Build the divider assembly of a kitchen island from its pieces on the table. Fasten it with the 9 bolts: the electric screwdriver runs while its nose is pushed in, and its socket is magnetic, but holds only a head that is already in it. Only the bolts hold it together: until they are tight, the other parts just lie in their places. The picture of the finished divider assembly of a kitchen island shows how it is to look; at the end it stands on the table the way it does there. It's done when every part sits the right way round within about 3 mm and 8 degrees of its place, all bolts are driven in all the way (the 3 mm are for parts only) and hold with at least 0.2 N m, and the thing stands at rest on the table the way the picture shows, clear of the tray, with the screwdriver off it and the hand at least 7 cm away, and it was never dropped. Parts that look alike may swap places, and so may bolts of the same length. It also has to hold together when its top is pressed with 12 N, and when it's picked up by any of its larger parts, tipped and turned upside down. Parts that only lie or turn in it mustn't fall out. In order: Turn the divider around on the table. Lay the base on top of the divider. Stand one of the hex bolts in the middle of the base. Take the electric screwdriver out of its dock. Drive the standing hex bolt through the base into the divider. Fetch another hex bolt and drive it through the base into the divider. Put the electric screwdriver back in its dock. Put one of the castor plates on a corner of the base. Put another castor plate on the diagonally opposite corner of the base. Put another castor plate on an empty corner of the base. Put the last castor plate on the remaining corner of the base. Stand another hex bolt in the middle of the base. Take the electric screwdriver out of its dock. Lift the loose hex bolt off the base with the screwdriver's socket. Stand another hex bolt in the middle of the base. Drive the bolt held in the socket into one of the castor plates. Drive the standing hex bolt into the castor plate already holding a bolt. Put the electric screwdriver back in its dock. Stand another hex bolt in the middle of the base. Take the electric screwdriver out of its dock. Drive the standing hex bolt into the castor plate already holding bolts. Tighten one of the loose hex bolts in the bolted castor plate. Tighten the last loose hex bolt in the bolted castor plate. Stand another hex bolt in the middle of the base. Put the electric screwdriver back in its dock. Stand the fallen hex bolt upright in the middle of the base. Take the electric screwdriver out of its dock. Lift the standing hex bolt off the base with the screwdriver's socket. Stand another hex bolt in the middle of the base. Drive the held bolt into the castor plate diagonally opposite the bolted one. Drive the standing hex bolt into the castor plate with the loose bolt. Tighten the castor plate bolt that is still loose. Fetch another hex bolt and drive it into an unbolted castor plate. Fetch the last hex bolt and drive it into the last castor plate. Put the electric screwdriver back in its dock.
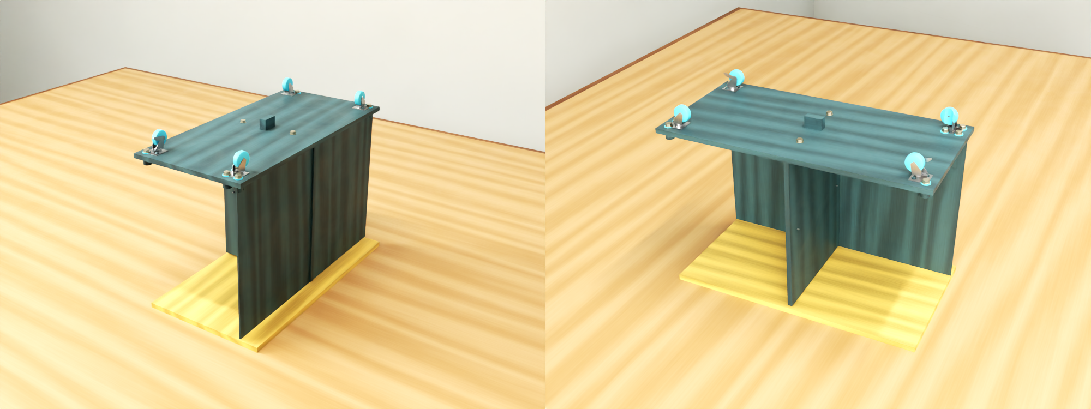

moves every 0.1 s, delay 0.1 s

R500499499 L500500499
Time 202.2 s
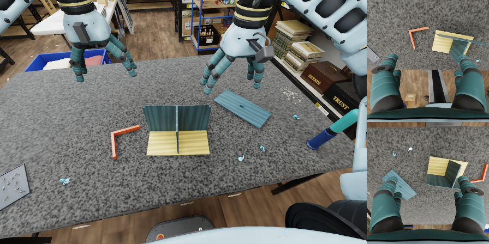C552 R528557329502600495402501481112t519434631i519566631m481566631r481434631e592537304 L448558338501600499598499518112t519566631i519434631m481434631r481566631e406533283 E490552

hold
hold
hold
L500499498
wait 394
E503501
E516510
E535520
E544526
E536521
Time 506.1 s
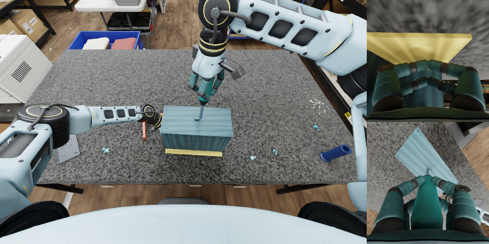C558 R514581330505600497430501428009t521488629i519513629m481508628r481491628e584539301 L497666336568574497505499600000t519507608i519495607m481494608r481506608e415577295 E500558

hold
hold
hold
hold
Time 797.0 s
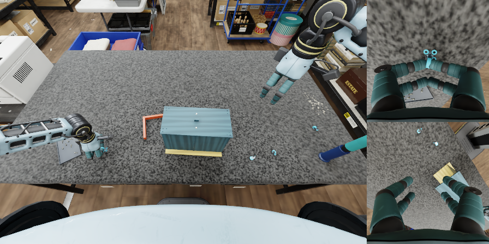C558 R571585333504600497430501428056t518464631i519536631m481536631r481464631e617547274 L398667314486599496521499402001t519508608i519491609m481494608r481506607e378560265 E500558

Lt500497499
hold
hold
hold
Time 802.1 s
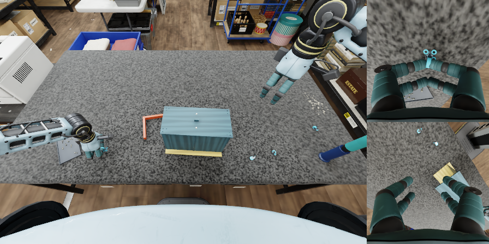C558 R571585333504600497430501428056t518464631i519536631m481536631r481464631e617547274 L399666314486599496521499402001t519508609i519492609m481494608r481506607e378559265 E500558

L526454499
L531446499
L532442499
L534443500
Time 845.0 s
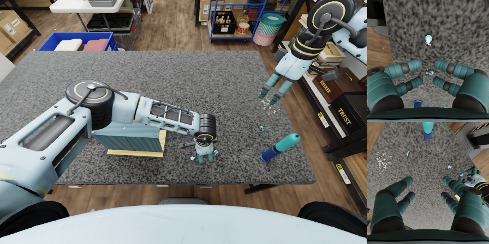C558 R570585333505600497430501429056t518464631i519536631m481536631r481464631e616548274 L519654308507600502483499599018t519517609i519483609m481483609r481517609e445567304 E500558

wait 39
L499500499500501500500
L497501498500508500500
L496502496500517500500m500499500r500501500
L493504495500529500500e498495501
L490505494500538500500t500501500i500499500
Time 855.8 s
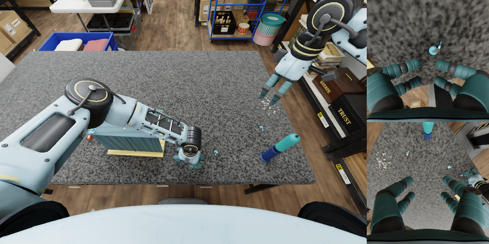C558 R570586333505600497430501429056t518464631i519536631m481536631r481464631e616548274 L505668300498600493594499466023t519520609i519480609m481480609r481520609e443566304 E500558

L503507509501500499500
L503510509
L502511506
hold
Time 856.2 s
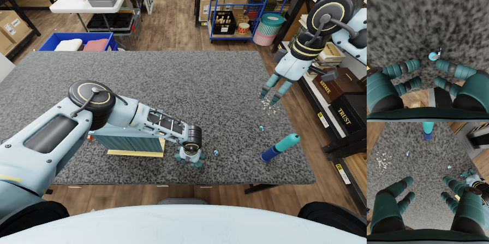C558 R570586333505600497430501429056t518464631i519536631m481536631r481464631e616548274 L506670302499600494594499466023t519520609i519480609m481480609r481520609e444567304 E500558

hold
hold
L499501499t500501501
hold
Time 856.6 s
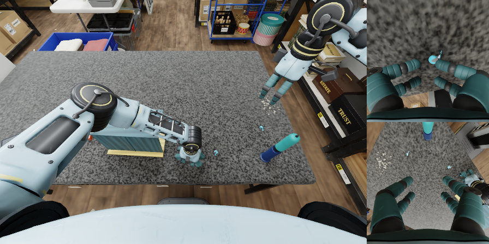C558 R570586333505600497430501429056t518464631i519536631m481536631r481464631e616548274 L506671303499600494594499466023t519519608i519480609m481480609r481520609e444569303 E500558

hold
hold
Lt500501502
hold
Lt500502502
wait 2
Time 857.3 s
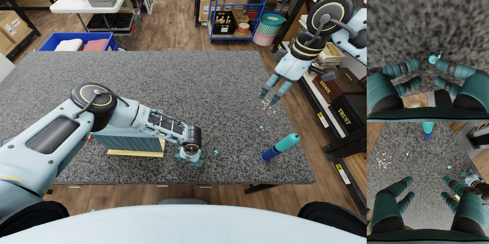C558 R570586333505600497430501429056t518464631i519536631m481536631r481464631e616548274 L506671303500600494594499466022t518519609i519480609m481480609r481520609e444569304 E500558

hold
hold
Lt500503502
hold
hold
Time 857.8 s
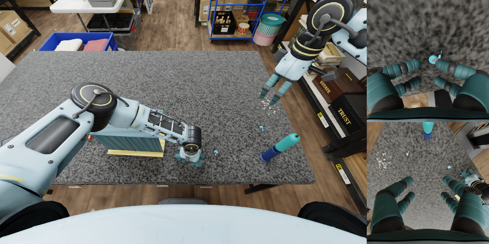C558 R570586333505600497430501429056t518464631i519536631m481536631r481464631e616548274 L506671303500600494594498466023t518520609i519480609m481480609r481520609e444569304 E500558

hold
L500501499
L503501498
L506501497
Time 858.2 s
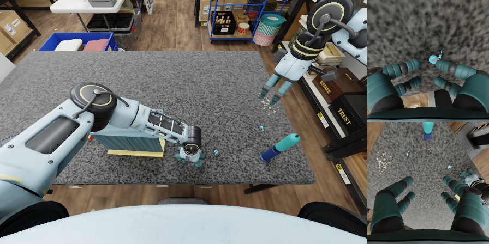C558 R570586333505600497430501429056t518464631i519536631m481536631r481464631e616548274 L506671303500600494594498466023t518520609i519480609m481480609r481520609e444569304 E500558

L509502496
L510504496
L509506495t500501501
L508507496t500500501
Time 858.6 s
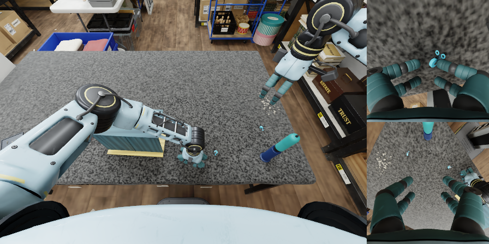C558 R570586333505600497430501429056t518464631i519536631m481536631r481464631e616548274 L509672302499600494594499466025t518522610i519480609m481480609r481520609e446569303 E500558

L508505496t500499500
L508500496t500498499
L506491496e506494502
L503484495500500500500t500495499i500503500m500503500r500497500
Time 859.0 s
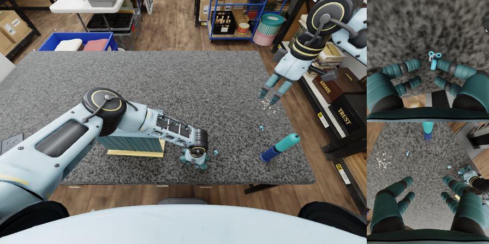C558 R570586333505600497430501429056t518464631i519536631m481536631r481464631e616548274 L512673301499600494594499466024t518521610i519480609m481480609r481520609e449571302 E500558

L501485491496502502500t500498499i500503499m500503499r500497499
L499490487492504504500t500496497i500505497m500506497r500494497
L499496488491504504500t500496497i500507496m500507496r500493496
L499498492i500506497m500506497
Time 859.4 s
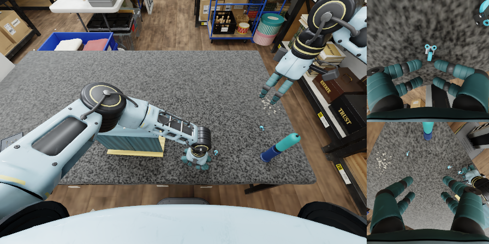C558 R570585333505600497430501429056t518464631i519536631m481536631r481464631e616548274 L512669298496599490593500463017t518517608i519484608m481484608r481516608e450568303 E500558

Li500504499
Lt500502502i500496503m500496503r500503503
hold
hold
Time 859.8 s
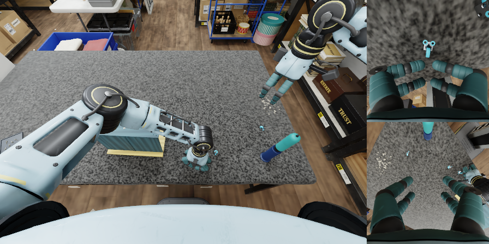C558 R570585333505600497430501429056t518464631i519536631m481536631r481464631e616548274 L512668297495599486593499462012t518515607i519487607m481487607r481513607e451569302 E500558

Lt500501501
hold
Lr500501500
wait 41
L499501500500503500500
L500505505500510500500
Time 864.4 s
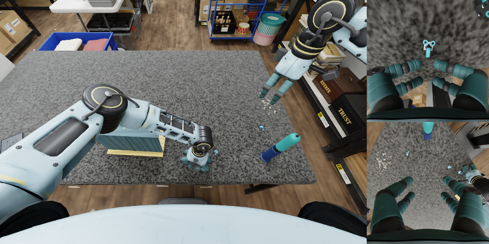C558 R570585333505600497430501429056t518464631i519536631m481536631r481464631e616548274 L512668297495599486592499462017t518517609i519483609m481484609r481517609e451569302 E500558

L500509508501516499500
L500511507501514499500
L499511504
L499508501
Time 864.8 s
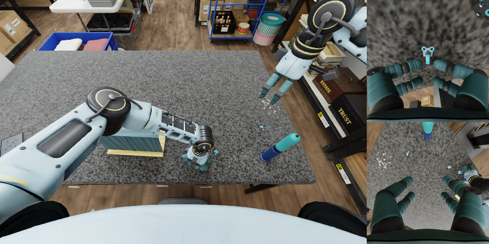C558 R570585333505600497430501429056t518464631i519536631m481536631r481464631e616548274 L512671299493599487586499450017t518517609i519483609m481484609r481517609e452570302 E500558

hold
hold
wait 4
L499499499
hold
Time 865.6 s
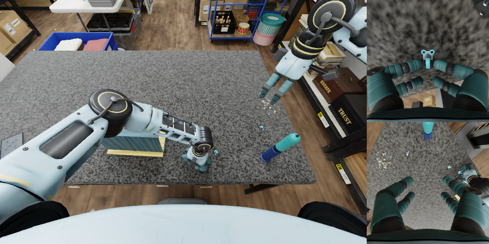C558 R570585333505600497430501429056t518464631i519536631m481536631r481464631e616548274 L512673299493599487586499448017t518517609i519483609m481484609r481517609e453572301 E500558

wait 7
Lt500496500i500504500m500505500r500495500
Lt500495500
Li500505500r500495500
Lt500495500i500505500m500505500r500495500
Lt500495500i500505500m500505500r500495500
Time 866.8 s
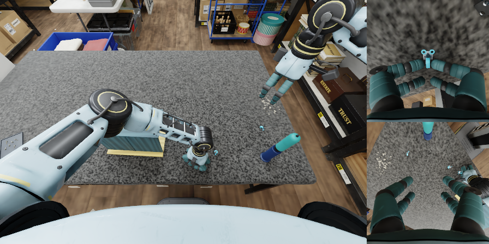C558 R570585333505600497430501429056t518464631i519536631m481536631r481464631e616548274 L512673299493599487586499448009t518512609i519487609m481488609r481512609e453572301 E500558

Lt500495500i500505500m500505500r500495500
Lt500501500i500499500m500505500r500495500
Lt500499499i500501499m500501500r500499500
Lt500498498i500504497m500502498r500498498
Lt500495497i500507496m500504496r500496496
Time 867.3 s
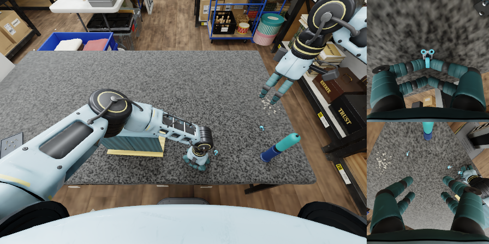C558 R570585333505600497430501429056t518464631i519536631m481536631r481464631e616548274 L512673299493599487586499448005t518510609i519489609m481493609r481507609e453571301 E500558

Li500507496
Lm500504497
Lr500496497
L499498499
L499497499
L499494500
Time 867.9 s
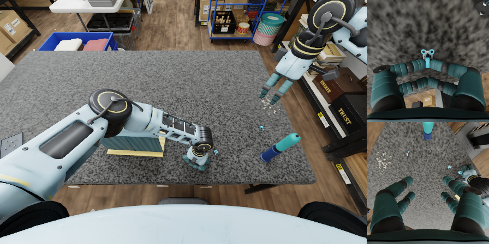C558 R570585333505600497430501429056t518464631i519536631m481536631r481464631e616548274 L512673299493599487586499448003t518509609i519490609m481494608r481506608e453572301 E500558

L499492499
L499487499
L499484499
L499486500
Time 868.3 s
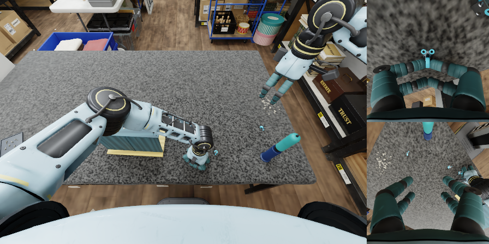C558 R570585333505600497430501429056t518464631i519536631m481536631r481464631e616548274 L512670299493599487586499448003t518509609i519490609m481494608r481506608e452570302 E500558

L499491500
hold
hold
hold
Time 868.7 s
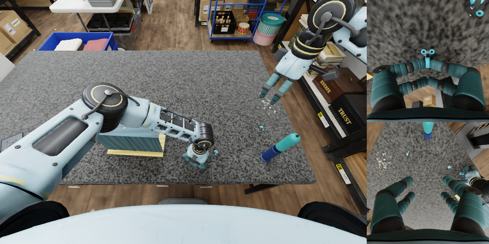C558 R570585333505600497430501429056t518464631i519536631m481536631r481464631e616548274 L512667299493599487586499448003t518509609i519490609m481494608r481506608e451568303 E500558

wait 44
L498497500
L495487502
L491474506
L487458510
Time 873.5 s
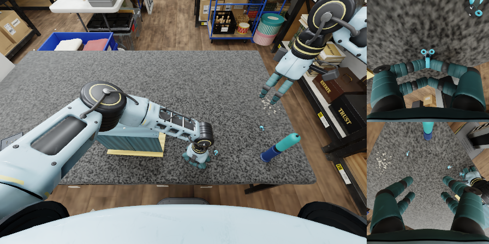C558 R570585333505600497430501429056t518464631i519536631m481536631r481464631e616548274 L511665300493599487586499448003t518509609i519490609m481494608r481506608e451567303 E500558

L484446512
L480439515
L477437517
L474439520
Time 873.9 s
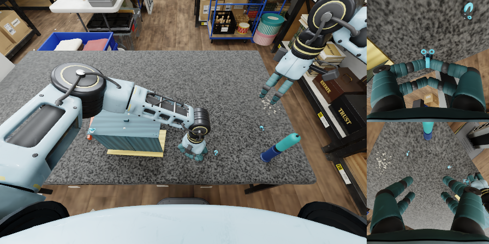C558 R570585333505600497430501429056t518464631i519536631m481536631r481464631e616548274 L506649304494599488586499448003t518509609i519490609m481494608r481506608e443558306 E500558

L471443524499503501500i500506496
L468449528499513501500
L465456532499524501500
L461464535499535501500e474479495
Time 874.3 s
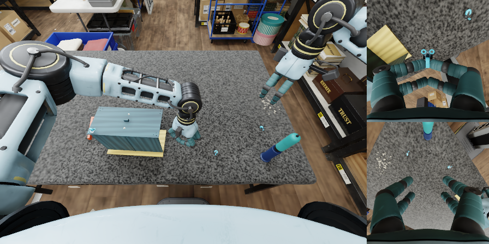C558 R570585333505600497430501429056t518464631i519536631m481536631r481464631e616548274 L497631312493599488582499443003t518509609i519490609m481494608r481506608e432547306 E500558

L455471539499542501500
L451477541500545501500
L448481542500547501500
L446483542500547501500
